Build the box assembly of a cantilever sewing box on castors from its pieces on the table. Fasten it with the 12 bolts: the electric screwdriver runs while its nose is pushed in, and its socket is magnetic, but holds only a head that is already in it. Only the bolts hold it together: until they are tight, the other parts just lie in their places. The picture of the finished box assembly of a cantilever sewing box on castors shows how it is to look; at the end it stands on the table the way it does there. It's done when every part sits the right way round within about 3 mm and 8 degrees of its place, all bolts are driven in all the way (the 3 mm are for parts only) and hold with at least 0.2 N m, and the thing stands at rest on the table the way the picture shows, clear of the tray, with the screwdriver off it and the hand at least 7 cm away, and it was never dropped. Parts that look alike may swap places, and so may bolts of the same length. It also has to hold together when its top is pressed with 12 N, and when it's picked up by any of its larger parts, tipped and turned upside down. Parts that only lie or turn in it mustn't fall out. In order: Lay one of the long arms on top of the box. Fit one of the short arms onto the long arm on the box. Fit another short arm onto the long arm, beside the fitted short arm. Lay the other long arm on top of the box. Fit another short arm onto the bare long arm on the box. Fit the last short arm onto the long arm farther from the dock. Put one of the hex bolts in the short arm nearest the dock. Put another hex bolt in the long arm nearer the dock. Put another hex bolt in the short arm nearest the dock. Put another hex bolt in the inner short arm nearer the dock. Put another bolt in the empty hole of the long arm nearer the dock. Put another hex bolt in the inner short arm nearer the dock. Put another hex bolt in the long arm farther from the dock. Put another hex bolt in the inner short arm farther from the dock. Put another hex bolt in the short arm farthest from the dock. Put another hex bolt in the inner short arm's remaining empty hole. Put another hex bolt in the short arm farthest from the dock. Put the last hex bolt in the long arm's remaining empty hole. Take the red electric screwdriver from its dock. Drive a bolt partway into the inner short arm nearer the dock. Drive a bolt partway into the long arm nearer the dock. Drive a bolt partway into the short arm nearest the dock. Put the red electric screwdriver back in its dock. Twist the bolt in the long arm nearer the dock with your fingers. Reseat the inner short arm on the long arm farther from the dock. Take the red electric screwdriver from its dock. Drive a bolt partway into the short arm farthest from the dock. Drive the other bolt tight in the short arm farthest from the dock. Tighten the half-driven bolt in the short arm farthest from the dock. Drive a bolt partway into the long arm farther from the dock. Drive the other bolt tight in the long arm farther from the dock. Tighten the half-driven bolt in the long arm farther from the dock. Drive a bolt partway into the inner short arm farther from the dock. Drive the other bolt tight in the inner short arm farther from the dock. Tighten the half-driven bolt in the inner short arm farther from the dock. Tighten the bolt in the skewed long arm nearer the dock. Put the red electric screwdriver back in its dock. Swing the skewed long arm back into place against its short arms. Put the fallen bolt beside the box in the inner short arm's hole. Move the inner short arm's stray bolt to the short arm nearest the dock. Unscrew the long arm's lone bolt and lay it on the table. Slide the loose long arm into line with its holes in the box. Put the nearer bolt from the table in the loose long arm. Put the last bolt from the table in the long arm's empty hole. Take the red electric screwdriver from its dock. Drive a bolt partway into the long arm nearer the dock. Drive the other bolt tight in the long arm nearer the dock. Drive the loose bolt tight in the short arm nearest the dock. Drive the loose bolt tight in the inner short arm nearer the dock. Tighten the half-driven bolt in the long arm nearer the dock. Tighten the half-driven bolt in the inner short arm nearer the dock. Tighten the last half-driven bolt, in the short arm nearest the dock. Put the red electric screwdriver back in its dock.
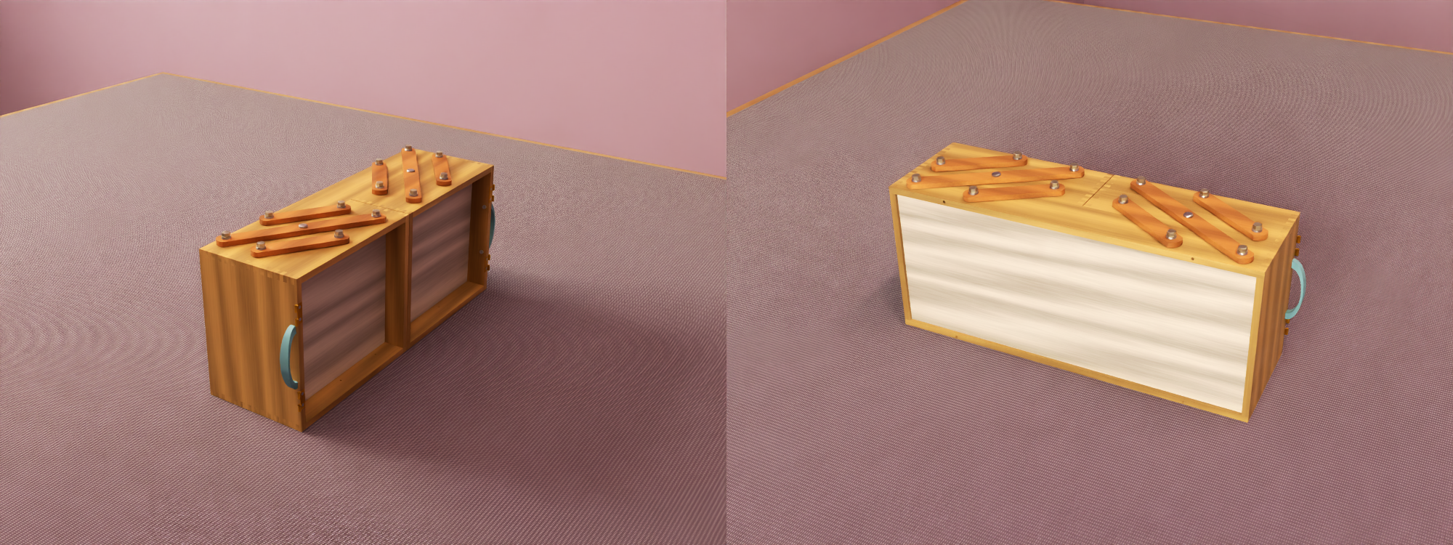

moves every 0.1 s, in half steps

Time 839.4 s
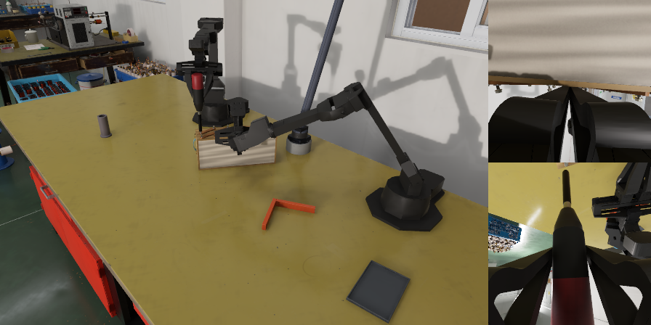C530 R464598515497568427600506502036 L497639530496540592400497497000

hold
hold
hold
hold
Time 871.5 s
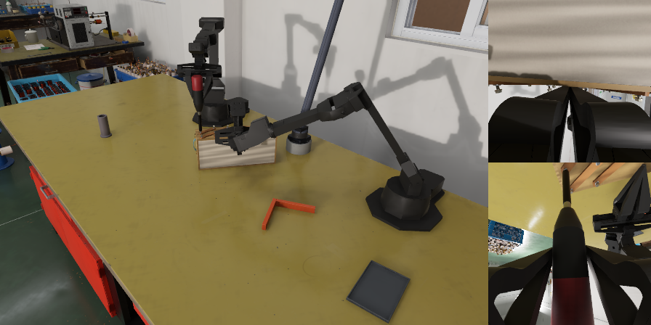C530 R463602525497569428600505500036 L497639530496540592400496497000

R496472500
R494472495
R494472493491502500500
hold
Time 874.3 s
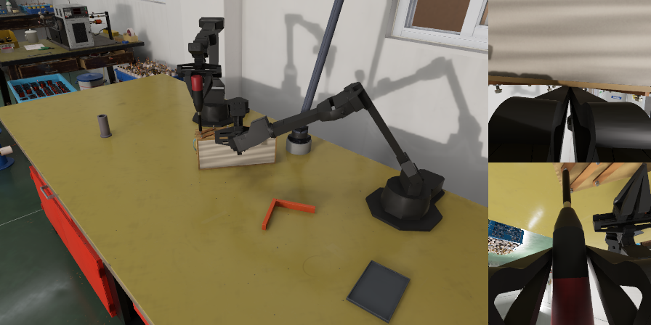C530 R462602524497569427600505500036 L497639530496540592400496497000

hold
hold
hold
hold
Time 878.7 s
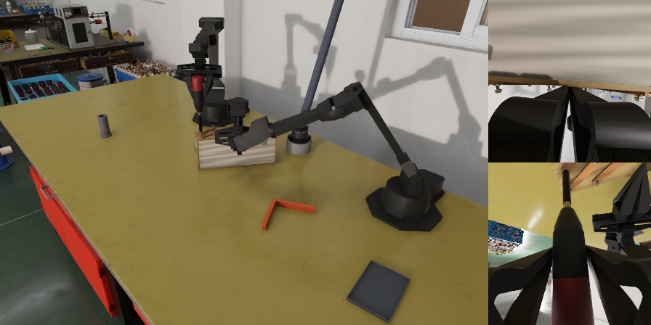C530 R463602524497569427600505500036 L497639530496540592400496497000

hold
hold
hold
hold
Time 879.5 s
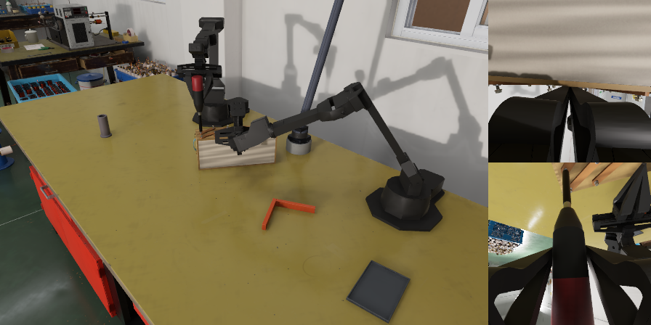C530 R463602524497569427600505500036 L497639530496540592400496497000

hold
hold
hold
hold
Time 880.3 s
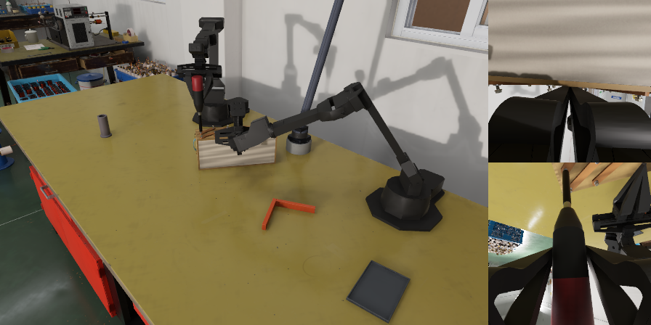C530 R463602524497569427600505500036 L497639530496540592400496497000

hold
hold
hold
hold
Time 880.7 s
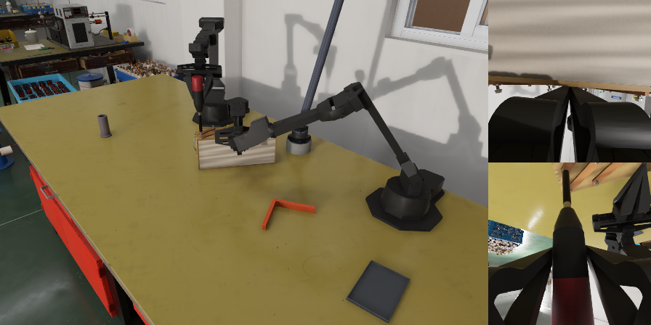C530 R463602524497569427600505500036 L497639530496540592400496497000

hold
hold
hold
hold
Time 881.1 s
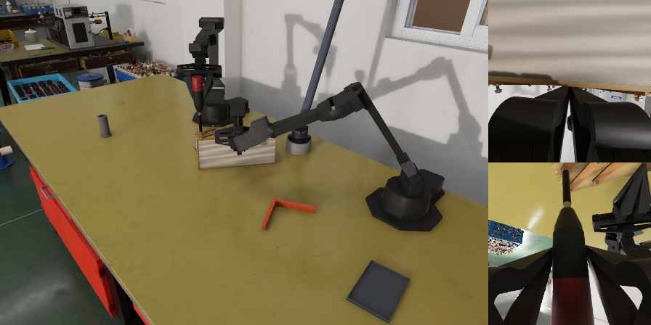C530 R463602524497569428600505500036 L497639530496540592400496497000

hold
hold
hold
hold
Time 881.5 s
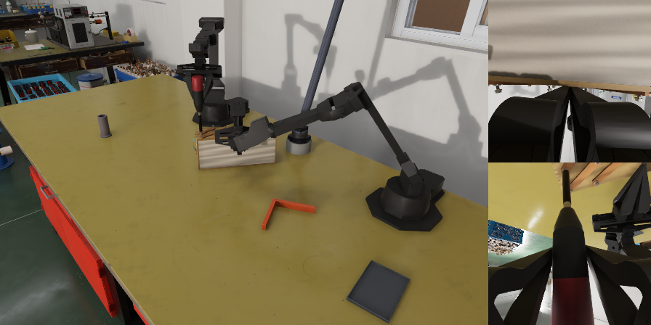C530 R463602524497569428600505500036 L497639530496540592400496497000

hold
hold
R501480494
R500486496
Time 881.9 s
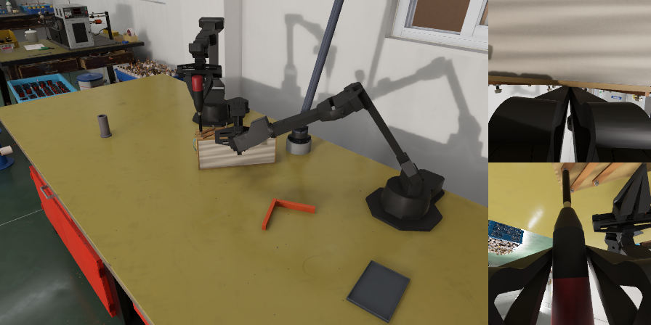C530 R463602524497569428600505500036 L497639530496540592400496497000

R500492496498500499500
R500502496500500500500
R499510497504500500500
R499514497
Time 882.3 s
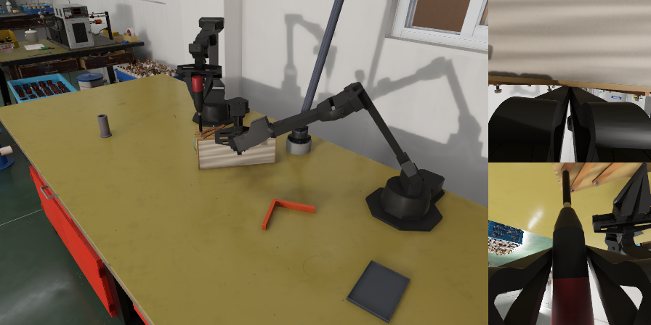C530 R463603524497569428600505500036 L497639530496540592400496497000

R500512500504500500500
R500510500
R499514502
R499514502504500500500
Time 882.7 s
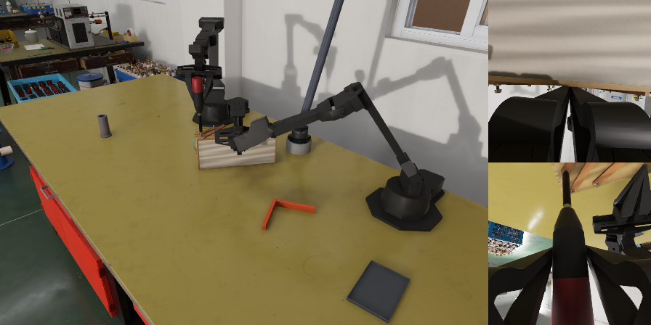C530 R463603524497570428600505500036 L497639530496540592400496497000

hold
hold
hold
R499514502
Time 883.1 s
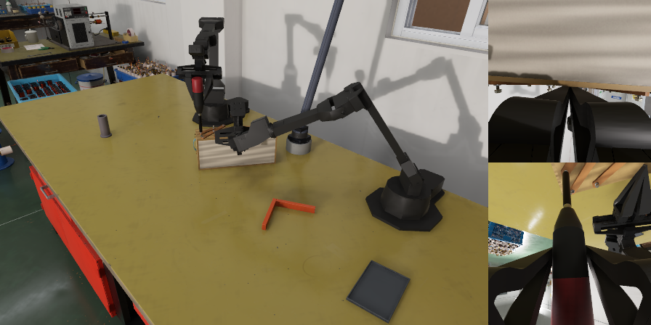C530 R463603524497570428600505500036 L497639530496540592400496497000

hold
R499514502
hold
hold
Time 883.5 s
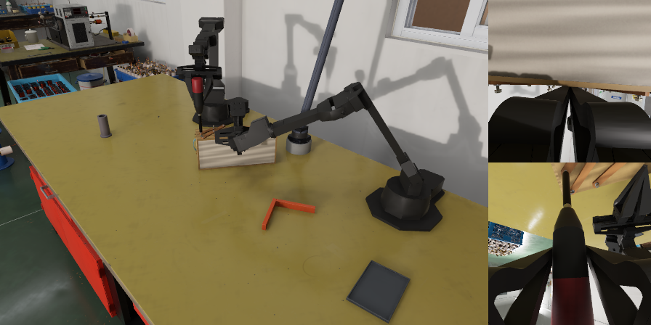C530 R463604524497570428600505500036 L497639530496540592400496497000

hold
hold
R499514502504500500500
R499502502503500499500
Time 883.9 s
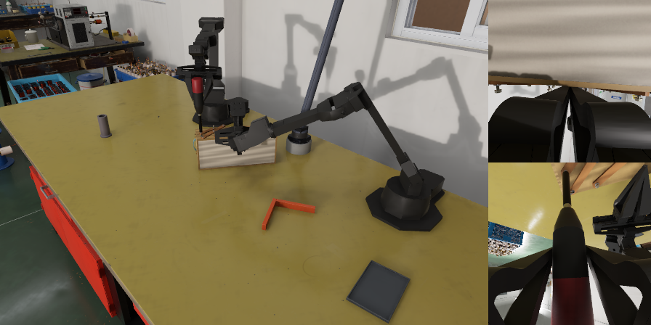C530 R463604524497570428600505500036 L497639530496540592400496497000

R498484505496500500500
R498472505491500500500
R498468504
R497470501491500500500
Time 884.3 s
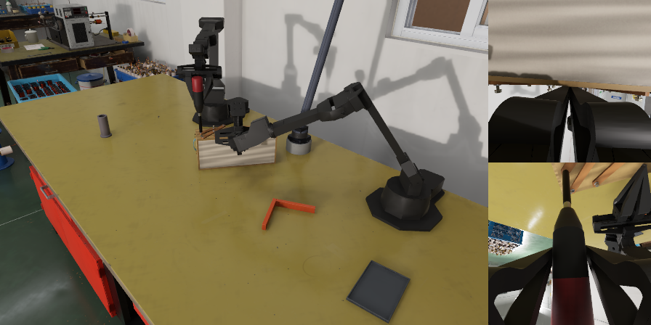C530 R463603524497569428600505501036 L497639530496540592400496497000

R497468501
hold
hold
hold
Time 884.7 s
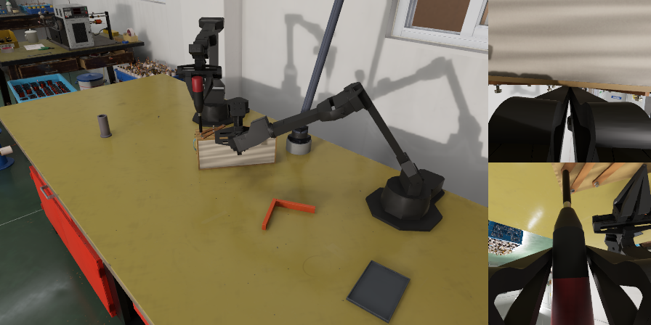C530 R463603524497569428600505501036 L497639530496540592400496497000

hold
hold
hold
hold
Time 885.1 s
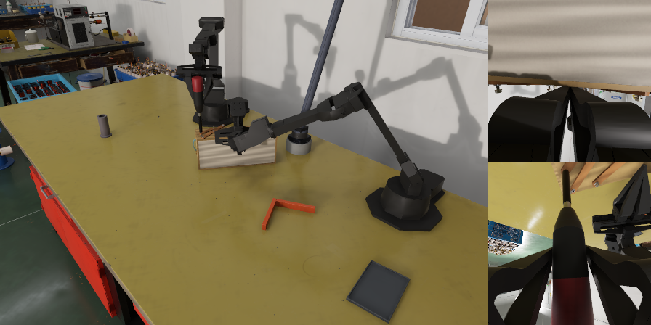C530 R463603524497569428600505501036 L497639530496540592400496497000

hold
R498460499489500500500
R497450497485500500500
R497440497
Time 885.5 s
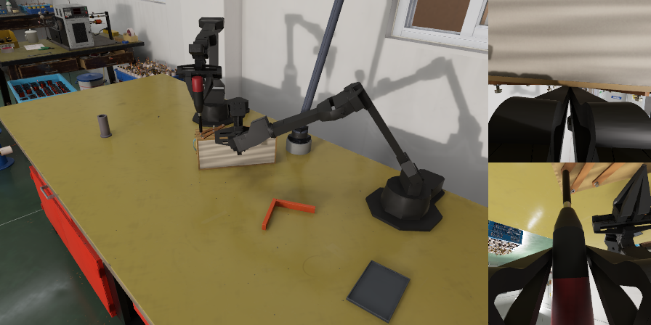C530 R463603524497569428600505501036 L497639530496540592400496497000

R498430495482500501500
R498424495
R497420497484502502500
R496428498
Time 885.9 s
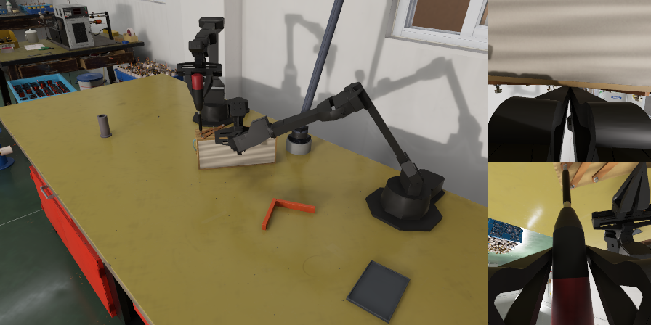C530 R463600524497568427600505501036 L497639530496540592400496497000

R497438501
hold
R500444500487500499500
hold
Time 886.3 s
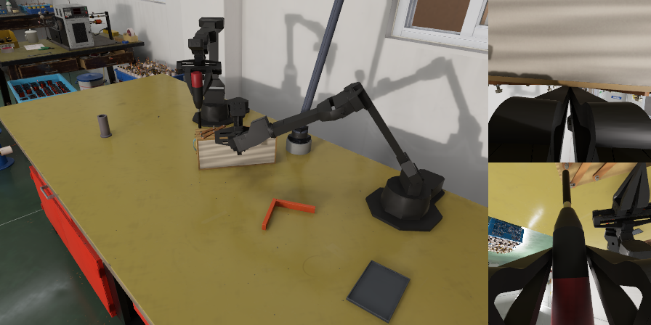C530 R462599524496569427600506500036 L497639530496540592400496497000

hold
hold
hold
hold
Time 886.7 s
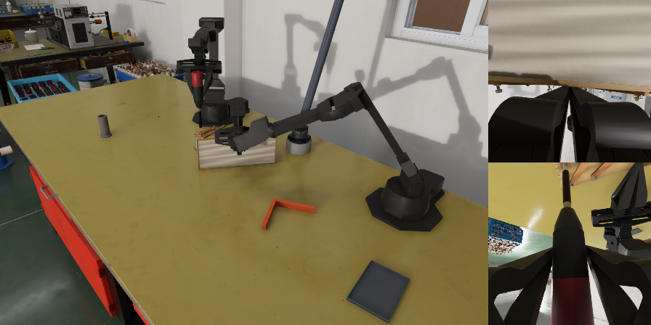C530 R463599524497569428600505500036 L497639530496540592400496497000

hold
hold
hold
hold
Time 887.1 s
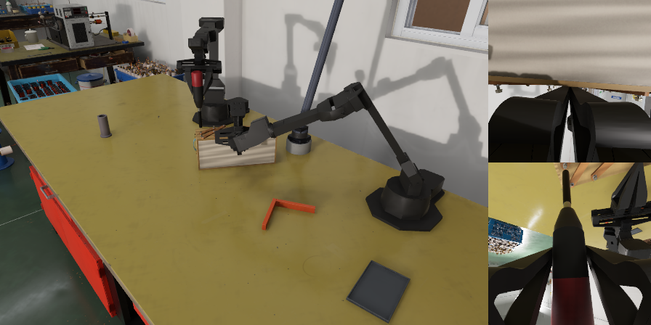C530 R463599524497569427600505500036 L497639530496540592400496497000

hold
hold
hold
hold
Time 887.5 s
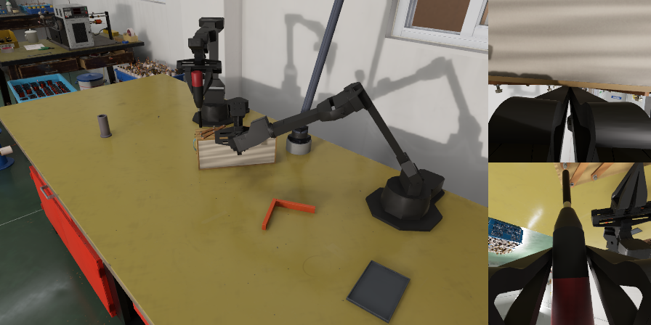C530 R463598524497569427600505500036 L497639530496540592400496497000

hold
hold
hold
hold
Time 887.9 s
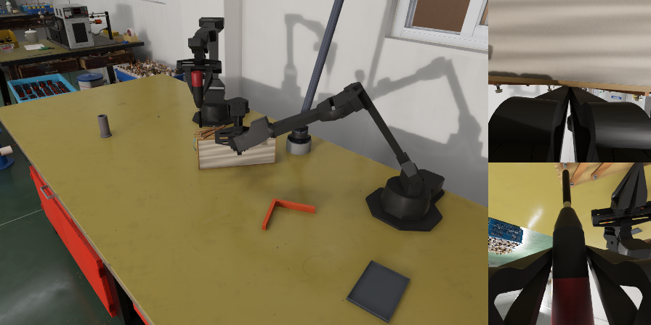C530 R463598524497569427600505500036 L497639530496540592400496497000

hold
hold
hold
hold
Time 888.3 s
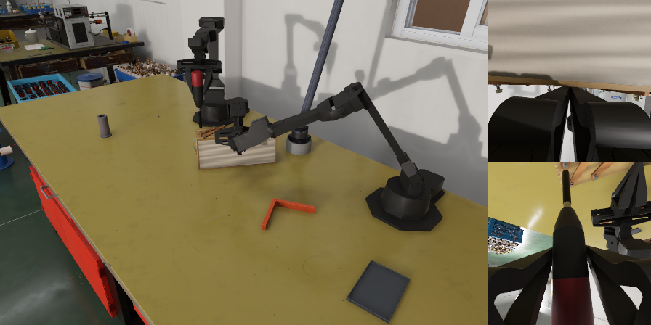C530 R463598524497569427600505500036 L497639530496540592400496497000

hold
hold
hold
hold
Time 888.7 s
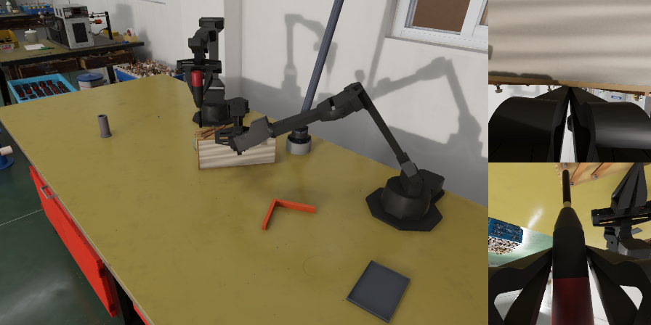C530 R463598524497569427600505500036 L497639530496540592400496497000

hold
hold
hold
hold
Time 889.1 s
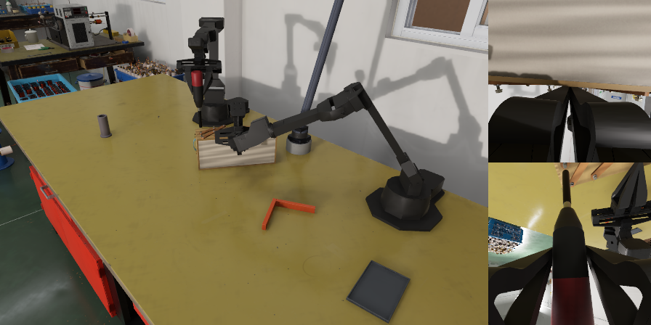C530 R463598524497569427600505500036 L497639530496540592400496497000

hold
hold
hold
hold
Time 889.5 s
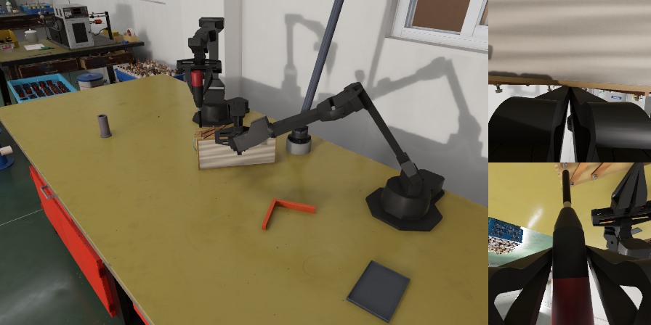C530 R463598524497569427600505500036 L497639530496540592400496497000

hold
hold
hold
hold
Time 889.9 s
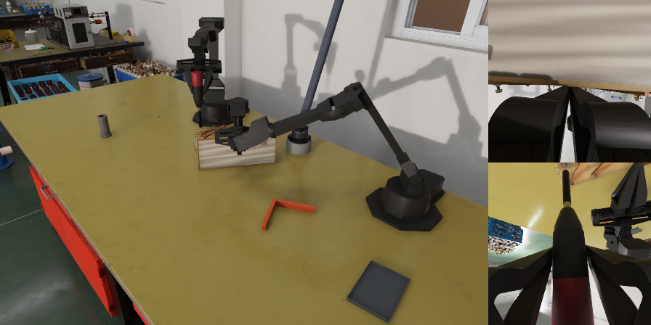C530 R463598524497569427600505500036 L497639530496540592400496497000

hold
hold
hold
hold
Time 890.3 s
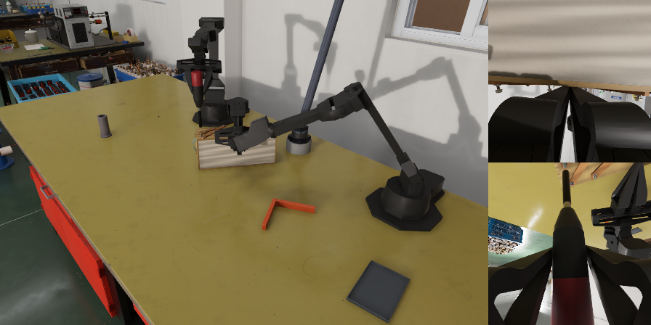C530 R463598524497569427600505500036 L497639530496540592400496497000

hold
hold
hold
hold
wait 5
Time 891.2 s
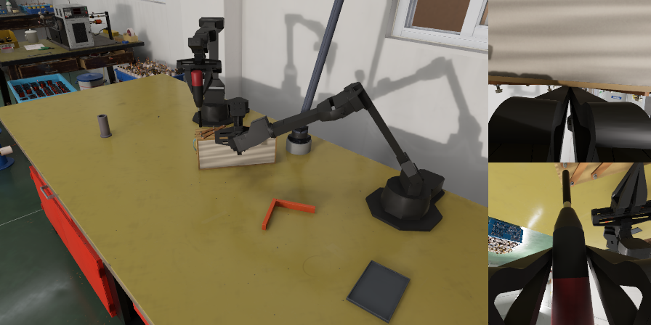C530 R463598524497569427600505500036 L497639530496540592400496497000

hold
hold
hold
hold
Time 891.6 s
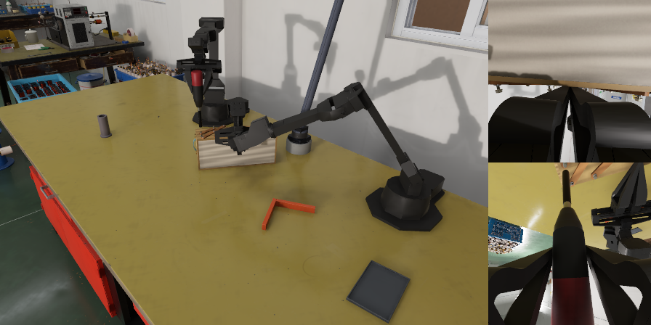C530 R463598524497569427600505500036 L497639530496540592400496497000

hold
hold
hold
hold
hold
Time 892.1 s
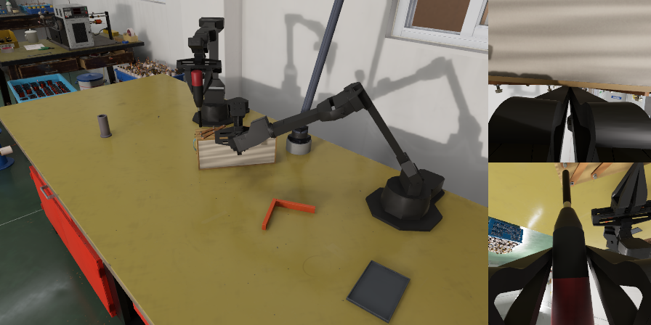C530 R463598524497569427600505500036 L497639530496540592400496497000

hold
hold
hold
hold
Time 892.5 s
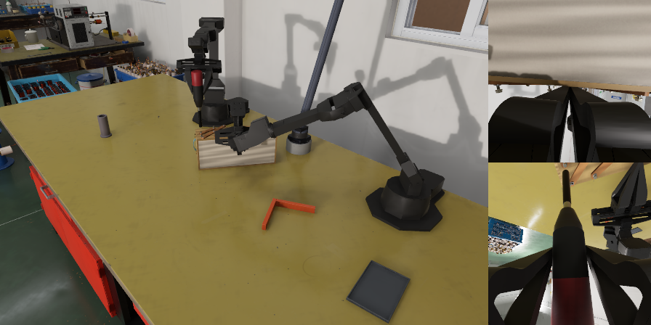C530 R463598524497568427600505500036 L497639530496540592400496497000

hold
hold
hold
hold
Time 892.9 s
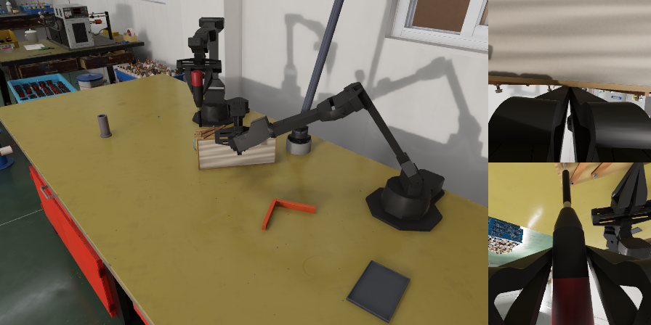C530 R463598524497568427600505500036 L497639530496540592400496497000

hold
hold
hold
hold
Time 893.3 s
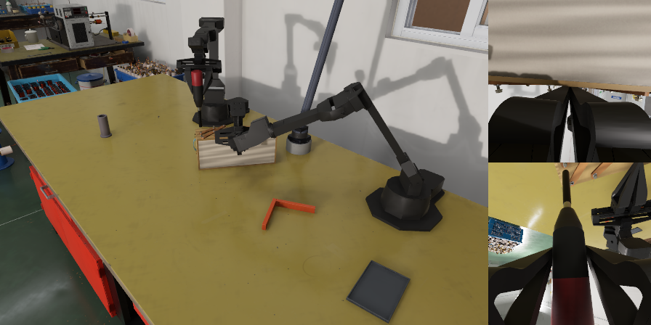C530 R463598524497568427600505500036 L497639530496540592400496497000

hold
hold
hold
hold
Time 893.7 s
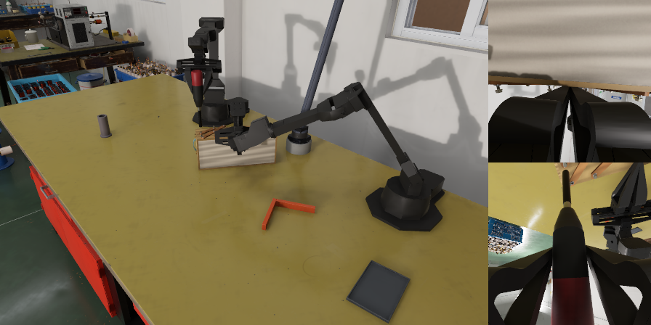C530 R463598524497568427600505500036 L497639530496540592400496497000

hold
hold
R498456499
hold
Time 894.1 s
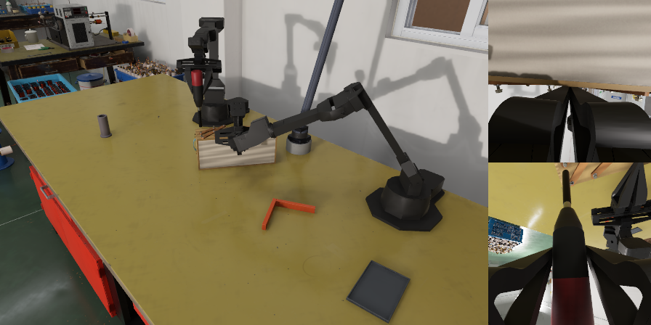C530 R463598524497568427600505500036 L497639530496540592400496497000

hold
hold
hold
hold
hold
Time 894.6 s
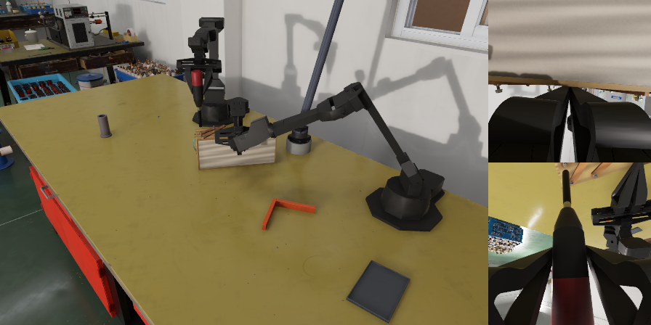C530 R463598524497568427600505500036 L497639530496540592400496497000

hold
hold
hold
hold
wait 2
